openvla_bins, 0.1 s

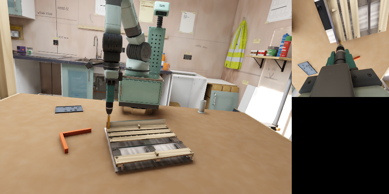R -154 3 724, -10 95 28, 27 30 -92, 31. Camera 1160, 11 -96 -27

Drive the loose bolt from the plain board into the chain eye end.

128 126 128 128 128 128 0
